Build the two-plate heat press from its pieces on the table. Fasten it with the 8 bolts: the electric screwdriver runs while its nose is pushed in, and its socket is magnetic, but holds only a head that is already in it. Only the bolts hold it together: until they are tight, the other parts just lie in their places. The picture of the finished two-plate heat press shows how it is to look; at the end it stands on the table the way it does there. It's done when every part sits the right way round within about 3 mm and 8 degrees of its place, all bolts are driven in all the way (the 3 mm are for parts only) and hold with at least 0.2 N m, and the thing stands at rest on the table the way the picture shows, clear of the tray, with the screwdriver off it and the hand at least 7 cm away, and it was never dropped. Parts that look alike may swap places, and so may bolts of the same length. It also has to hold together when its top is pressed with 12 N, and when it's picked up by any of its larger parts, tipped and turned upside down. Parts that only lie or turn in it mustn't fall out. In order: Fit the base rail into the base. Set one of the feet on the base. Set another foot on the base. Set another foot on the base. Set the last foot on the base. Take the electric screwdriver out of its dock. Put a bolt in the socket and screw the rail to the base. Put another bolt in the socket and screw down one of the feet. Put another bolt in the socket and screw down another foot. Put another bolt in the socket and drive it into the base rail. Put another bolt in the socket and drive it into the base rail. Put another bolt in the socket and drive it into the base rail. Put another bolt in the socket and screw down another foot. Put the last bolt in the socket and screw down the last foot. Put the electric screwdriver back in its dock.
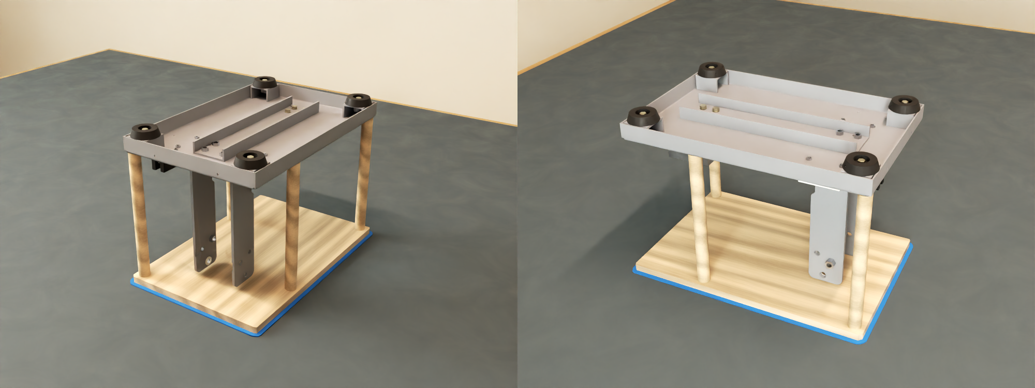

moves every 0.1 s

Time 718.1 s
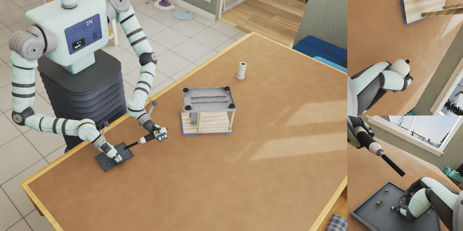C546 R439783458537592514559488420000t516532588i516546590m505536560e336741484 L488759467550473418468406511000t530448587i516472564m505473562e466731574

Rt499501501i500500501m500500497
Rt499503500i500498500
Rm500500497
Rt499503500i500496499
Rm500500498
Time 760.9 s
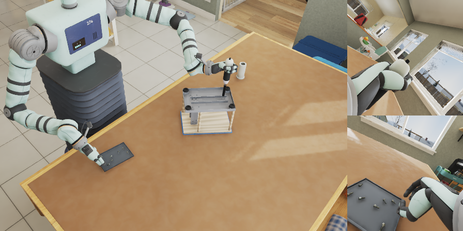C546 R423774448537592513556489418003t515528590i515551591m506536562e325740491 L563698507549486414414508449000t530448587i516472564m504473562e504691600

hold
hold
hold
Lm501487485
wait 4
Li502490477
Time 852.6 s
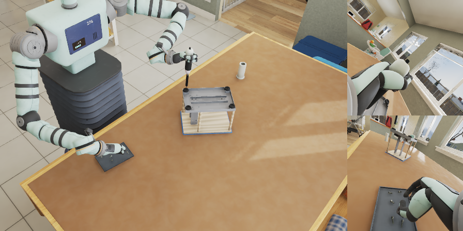C546 R437774461501592538600496506003t515528590i515551592m506537562e348735472 L521694519550488414414505449000t531446586i516471563m505473561e505684608

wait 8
Lm499488486
hold
hold
hold
hold
Lt497490494m501488486
hold
hold
hold
hold
hold
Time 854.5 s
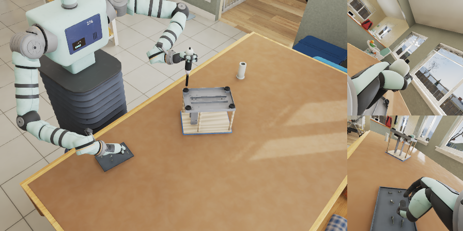C546 R437774461501592538600496506003t515528590i515551592m506537562e348735472 L521694519550488414414505449000t530447587i516471563m505473561e505684608

hold
hold
hold
Lt498490493
hold
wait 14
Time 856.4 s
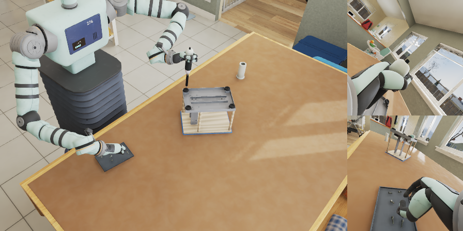C546 R437774461501592538600496506003t515528590i515551592m506537562e348735472 L521694519550488414414505449000t530446586i516471563m505473561e505684608

hold
hold
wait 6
Lm500488485
hold
hold
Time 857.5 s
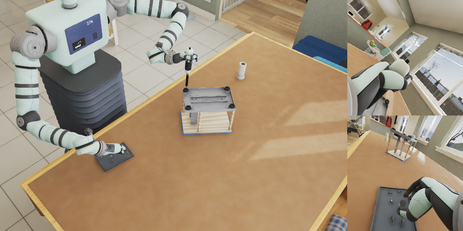C546 R437774461501592538600496506003t515528590i515551592m506537562e348735472 L521694519550488414414505449000t530446586i516471563m505473561e505684608

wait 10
Lm500487486
hold
hold
hold
hold
hold
hold
Lm501487486
hold
hold
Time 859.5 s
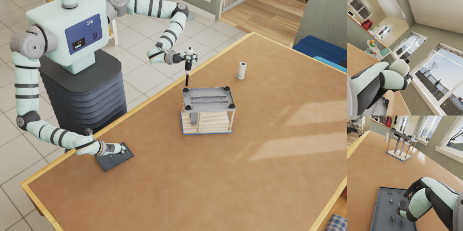C546 R437774461501592538600496506003t515528590i515551592m506537562e348735472 L521694519550488414414505449000t530446586i516471563m505473561e505684608

hold
hold
hold
hold
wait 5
Lm500488486
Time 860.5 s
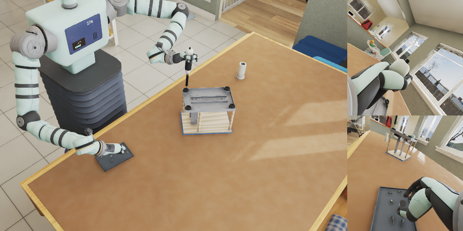C546 R437774461501592538600496506003t515528590i515551592m506537562e348735472 L521694519550488414414505449000t530446586i516471563m505473561e505684608

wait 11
Lm500488486
hold
hold
hold
hold
hold
hold
hold
hold
Lt499490494
hold
hold
hold
hold
hold
hold
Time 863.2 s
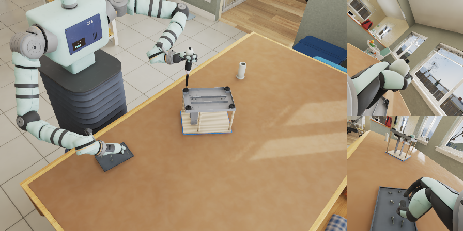C546 R437774461501592538600496506003t515528590i515551592m506537562e348735472 L521694519550488414414505449000t531447587i516471563m505473561e505684608

hold
Lt497490493
hold
hold
hold
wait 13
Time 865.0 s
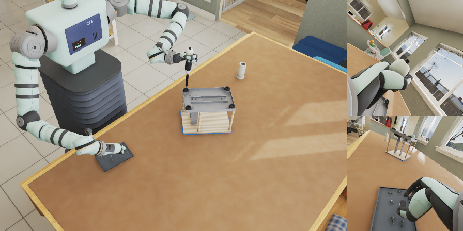C546 R437774461501592538600496506003t515528590i515551592m506537562e348735472 L521694519550488414414505449000t531446586i516471563m505473561e505684608

hold
hold
hold
hold
hold
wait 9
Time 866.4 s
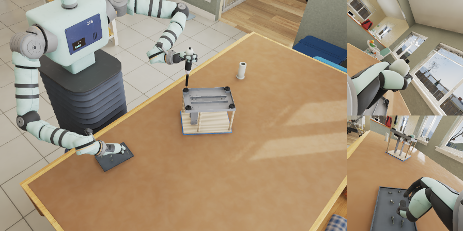C546 R437774461501592538600496506003t515528590i515551592m506537562e348735472 L521694519550488414414505449000t531446586i516471563m505473561e505684608

hold
hold
hold
Lt497490494
hold
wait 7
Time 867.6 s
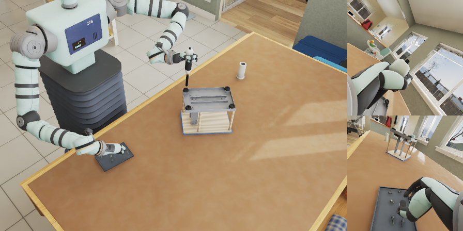C546 R437774461501592538600496506003t515528590i515551592m506537562e348735472 L521694519550488414414505449000t530446587i516471563m505473561e505684608

hold
hold
hold
hold
hold
hold
hold
Lt498490493
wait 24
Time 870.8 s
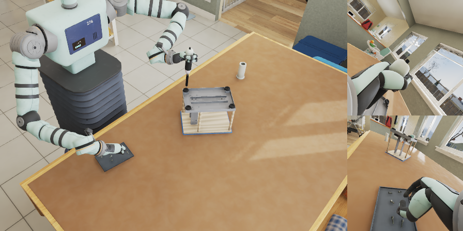C546 R437774461501592538600496506003t515528590i515551592m506537562e348735472 L521694519550488414414505449000t530446586i516471563m505473561e505684608

hold
hold
hold
hold
hold
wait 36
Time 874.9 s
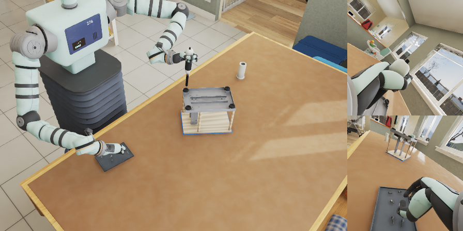C546 R437774461501592538600496506003t515528590i515551592m506537562e348735472 L521694519550488414414505449000t530446586i516471563m505473561e505684608

hold
hold
hold
hold
hold
Li502491478
hold
hold
hold
hold
hold
Li501491478
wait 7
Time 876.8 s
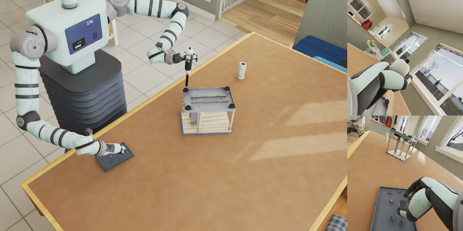C546 R437774461501592538600496506003t515528590i515551592m506537562e348735472 L521694519550488414414505449000t531446586i516471563m505473561e505684608

hold
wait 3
L498499501
L497502499501500499500
L496505498
L496505499
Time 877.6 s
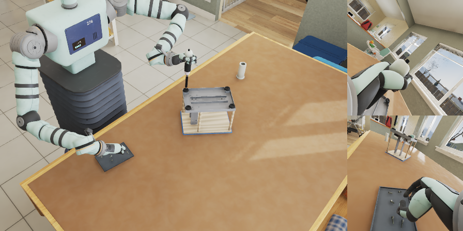C546 R437774461501592538600496506003t515528590i515551592m506537562e348735472 L520696518550488414414507449000t531446586i516471563m505473561e505686607

L497503500500500500500
L498501500
L499500501
L499500501i501491478
L499500501
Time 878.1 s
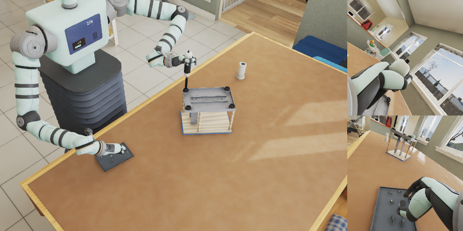C546 R437774461501592538600496506003t515528590i515551592m506537562e348735472 L520698518550487414414506449000t531446586i516471563m505473561e505687607

L499500500
L499500501
L499500501
hold
hold
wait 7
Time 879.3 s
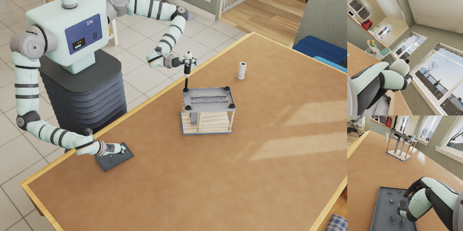C546 R437774461501592538600496506003t515528590i515551592m506537562e348735472 L520699518550487414414506449000t531446586i516471563m505473561e505688607

L499500501
L499502501
L499503501
L499504501
hold
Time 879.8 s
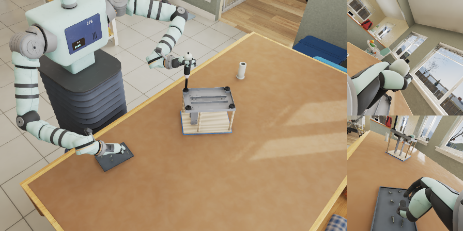C546 R437774461501592538600496506003t515528590i515551592m506537562e348735472 L520700518550488414414507449000t531446586i516471563m505473561e505688607

Li500491478
hold
hold
Le496516505
L499502502
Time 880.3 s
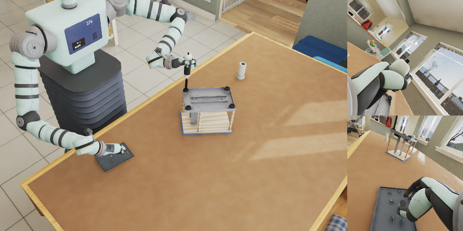C546 R437774460501592538600496506003t515528590i515551592m506537562e348735472 L520700518550489414414507449000t531446586i516471563m505473561e504691608

L499503502i501491478
hold
L500502501
L500503501
hold
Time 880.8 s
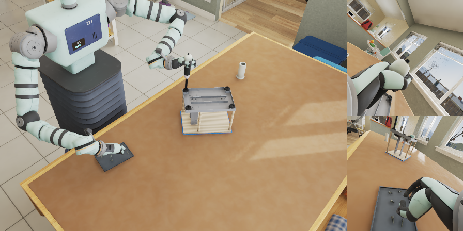C546 R437774460501592538600496506003t515528590i515551592m506537562e348735472 L520701518550488414414507449000t531446586i516471563m505473561e504692608

L500503502
L500503502
hold
hold
Li501491478
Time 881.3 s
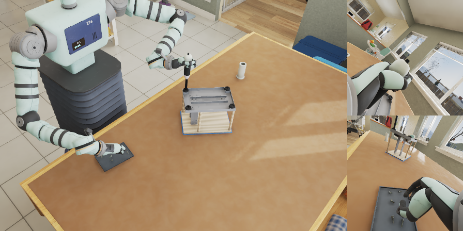C546 R437774460501592538600496506003t515528590i515551592m506537562e348735472 L520701518550489414414507449000t531446586i516471563m505473561e504692608

hold
hold
hold
hold
hold
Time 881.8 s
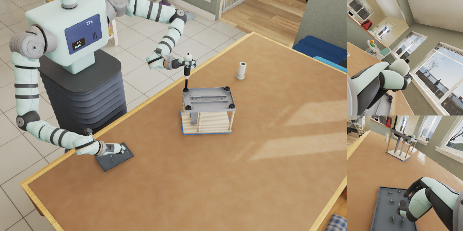C546 R437774460501592538600496506003t515528590i515551592m506537562e348735472 L520701518550489414414507449000t531446586i516471563m505473561e504692608

L499503502
hold
hold
hold
hold
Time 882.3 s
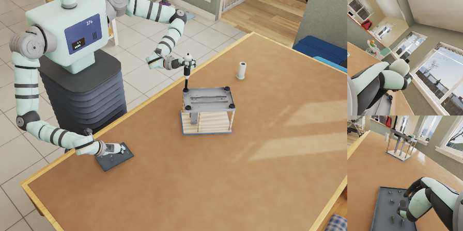C546 R437774460501592538600496506003t515528590i515551592m506537562e348735472 L520701518550489414414507449000t531446586i516471563m505473561e504693608

L500503501
hold
L500503502
hold
hold
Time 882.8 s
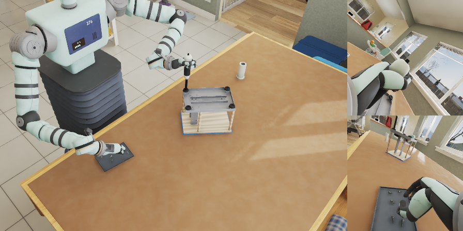C546 R437774460501592538600496506003t515528590i515551592m506537562e348735472 L520701518550489414414507449000t531446586i516471563m505473561e504693608

hold
Li502491478
hold
hold
hold
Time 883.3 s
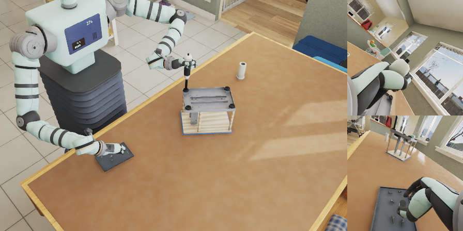C546 R437774461501592538600496506003t515528590i515551592m506537562e348735472 L520701518550489414414507449000t531446586i517471563m505473561e504693608

Li501491478
L499503501
Lm499488486
L500503502
hold
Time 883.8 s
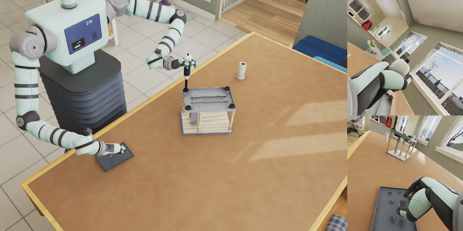C546 R437774461501592538600496506003t515528590i515551592m506537562e348735472 L520702518550489414414507449000t531446586i517471563m504473561e503693608

hold
hold
hold
hold
hold
Lm500488485
hold
Li500491478
hold
hold
hold
Lm501488485
Li501491478
hold
hold
hold
hold
hold
Lm499488485
hold
hold
hold
hold
hold
hold
hold
hold
hold
hold
Lm500488486
hold
hold
hold
hold
hold
Lm501488485
hold
hold
hold
hold
hold
Lm500488485
hold
hold
Lm499488485
hold
hold
hold
hold
hold
hold
hold
Li502491478
hold
hold
Li501491478m500488486
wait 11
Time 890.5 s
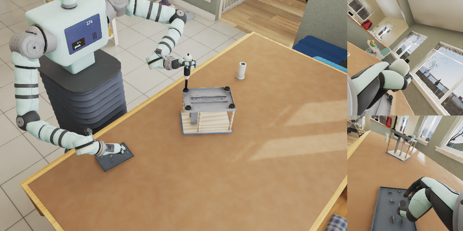C546 R437774460501592538600496506003t515528590i515551592m506537562e348735472 L520702518550489414414507449000t531446586i517471563m504473561e504693608

hold
Lm501488485
Li500491478
hold
hold
hold
hold
Lm500488486
hold
hold
Li501491478m499488485
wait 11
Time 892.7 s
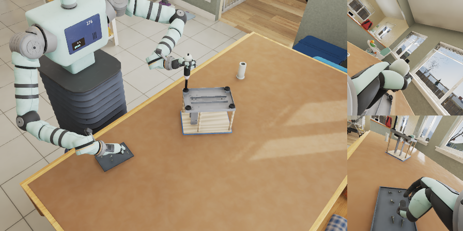C546 R437774460501592538600496506003t515528590i515551592m506537562e348735472 L520702518550489414414507449000t531446586i516471563m504473561e504693608

hold
Lm500488486
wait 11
Lm501488485
hold
hold
hold
hold
hold
Lm500488486
hold
hold
Lm499488485
hold
hold
hold
hold
hold
hold
hold
hold
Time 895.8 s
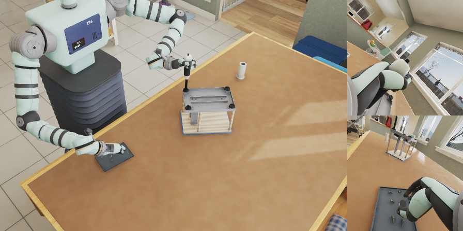C546 R437774460501592538600496506003t515528590i515551592m506537562e348735472 L520702518550489414414507449000t531446586i516471563m504473561e504693608

R500502503 L500502502
R500506507499499500500 L500499502
R500511510 L500495501
R500514511500498501500 L499492502
R499513509 L499485502
